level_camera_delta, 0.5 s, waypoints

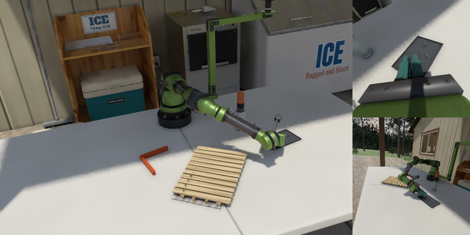R 358 831 1255, 34 49 81, 92 0 -39, 11. Camera 1622, -4 49 87, 100 8 0

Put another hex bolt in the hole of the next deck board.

R501511502499500501500
